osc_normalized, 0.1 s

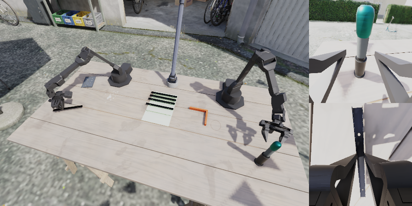R 518 -708 803, 0 0 -100, -89 -45 0, 14. L 485 639 904, 95 -19 -25, -20 -98 1, 55. Camera 1066 196 1683, -64 -22 -73, -29 96 -3

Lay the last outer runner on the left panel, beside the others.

[0.051, 0.137, 0.002, 0.005, 0.009, -0.018, 0.66, 0.000, 0.000, 0.000, 0.000, 0.000, 0.000, -0.68]
